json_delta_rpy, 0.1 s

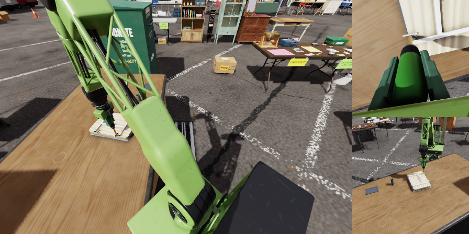R 692 39 168, 0 1 -100, 56 -83 -1, 33. Base. Camera -2 138 790, 51 -49 -71, -70 -72 0

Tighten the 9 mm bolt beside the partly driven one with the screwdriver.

{"arm": {"position": {"x": -0.3, "y": -0.1, "z": -0.3}, "grip": 0.00}}
